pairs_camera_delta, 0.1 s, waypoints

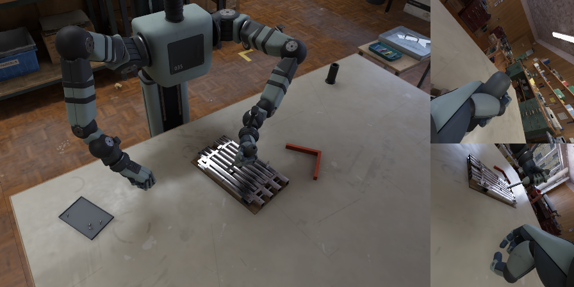R -231 140 1093, -2 73 68, 99 11 -10, 4, tips 15 27 91, 15 51 92, 5 37 62, -9 34 55. L 55 49 996, -74 32 -60, -55 -80 25, 0, tips 31 -55 86, 16 -28 62, 5 -27 61, -7 -24 58. Base. Camera 939, 1 -70 -71

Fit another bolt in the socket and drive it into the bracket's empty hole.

R: position x=-24 y=+12 z=-21 rotation rx=-0.1 ry=+15.2 rz=+15.4 grip=+1 thumb thumb_x=+0 thumb_y=-1 thumb_z=+0 index index_x=+0 index_y=+0 index_z=+0 middle middle_x=+0 middle_y=+0 middle_z=+0 ring ring_x=+0 ring_y=+0 ring_z=+0 | L: position x=+62 y=-41 z=+13 rotation rx=-11.2 ry=+6.2 rz=-14.5 thumb thumb_x=-3 thumb_y=-6 thumb_z=-4 index index_x=+2 index_y=-9 index_z=-18 middle middle_x=+0 middle_y=-10 middle_z=-14 ring ring_x=-1 ring_y=-11 ring_z=-15 | base forward=+0 left=+0 turn_left=+0.0
